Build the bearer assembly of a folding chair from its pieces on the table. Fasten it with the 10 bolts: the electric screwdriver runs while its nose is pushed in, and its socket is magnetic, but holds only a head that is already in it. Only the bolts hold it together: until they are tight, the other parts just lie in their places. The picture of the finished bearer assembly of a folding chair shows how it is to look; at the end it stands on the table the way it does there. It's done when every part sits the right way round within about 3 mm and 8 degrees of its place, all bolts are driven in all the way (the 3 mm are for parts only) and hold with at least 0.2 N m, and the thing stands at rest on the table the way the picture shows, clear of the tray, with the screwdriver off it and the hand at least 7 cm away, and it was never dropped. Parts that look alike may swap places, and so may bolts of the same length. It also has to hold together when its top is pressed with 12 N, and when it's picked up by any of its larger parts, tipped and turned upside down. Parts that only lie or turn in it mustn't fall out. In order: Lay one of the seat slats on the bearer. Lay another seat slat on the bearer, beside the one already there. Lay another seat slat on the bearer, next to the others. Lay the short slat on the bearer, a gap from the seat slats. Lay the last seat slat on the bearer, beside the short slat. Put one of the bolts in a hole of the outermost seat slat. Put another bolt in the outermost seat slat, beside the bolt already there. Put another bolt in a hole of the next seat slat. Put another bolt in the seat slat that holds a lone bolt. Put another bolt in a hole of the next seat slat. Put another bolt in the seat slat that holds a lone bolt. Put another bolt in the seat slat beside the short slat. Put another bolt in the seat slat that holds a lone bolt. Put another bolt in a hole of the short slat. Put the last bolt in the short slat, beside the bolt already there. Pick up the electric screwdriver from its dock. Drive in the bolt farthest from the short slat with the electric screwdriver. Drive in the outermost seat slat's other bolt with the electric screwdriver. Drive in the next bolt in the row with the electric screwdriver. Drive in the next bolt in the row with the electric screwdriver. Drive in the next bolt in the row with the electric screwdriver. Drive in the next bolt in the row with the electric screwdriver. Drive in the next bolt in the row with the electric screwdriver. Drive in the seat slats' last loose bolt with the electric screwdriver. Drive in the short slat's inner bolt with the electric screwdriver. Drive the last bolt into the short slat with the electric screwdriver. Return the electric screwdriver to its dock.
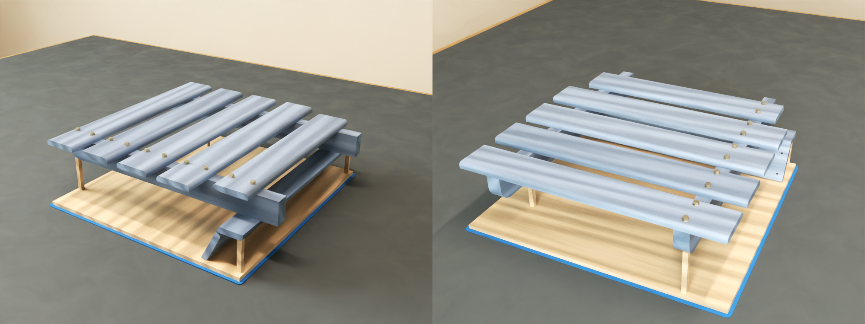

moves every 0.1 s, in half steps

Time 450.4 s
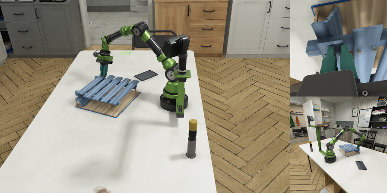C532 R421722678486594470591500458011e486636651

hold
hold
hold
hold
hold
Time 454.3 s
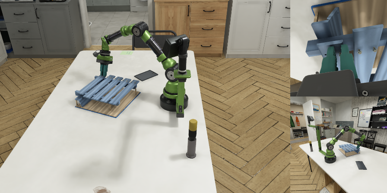C532 R421722678486594470591500458011e486636651

R500492500
R507484503502504500500
R518478506504510499500
R533476509507520496500
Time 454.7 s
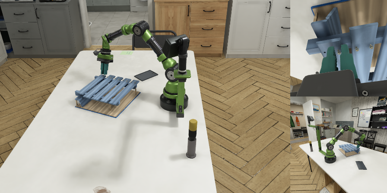C532 R422719678486595472590500456011e488634650

R548476512511532494500
R561482518512542489500
R568492522512550487500
R572500524514552487503
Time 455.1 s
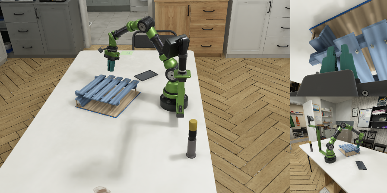C532 R435715682485598485572500430011e495626643

R575504525513552485500
R575506525511552483500
R573508527508554482500
R574510529506554480496
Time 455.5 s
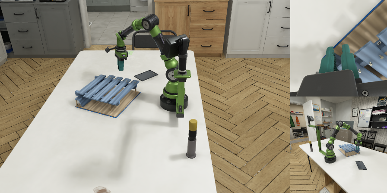C532 R451716688493600497539500408014e501622638

R574510531506552480500
R573510534504552481500
R571512534502554481506
R571514534500554480500
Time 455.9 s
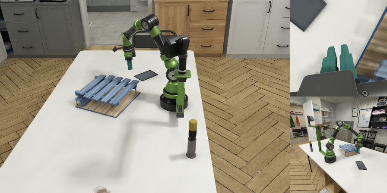C532 R467719695507600500500500400010e499623638

R569512537498552480500e481516526
R566514539496552480500
R564516540494552481500
R562518540492552483500
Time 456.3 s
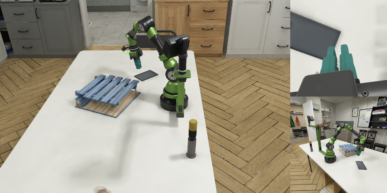C532 R481722703520598491461500408010e494628645

R560520541490552484500
R556522541488554484500
R552522542489552486500
R548524545487552486500
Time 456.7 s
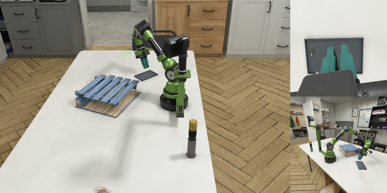C532 R493726712525593474428500430010e489638658

R544528546485552489500
R540532543486548491500
R532530536488540492500
R524526526491530496500
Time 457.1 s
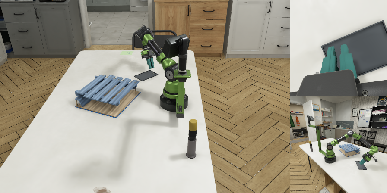C532 R502733722519588456409500460010e490651675

R516522517496518499500
R508514509498508500500
R503506504
R500502502500500500500
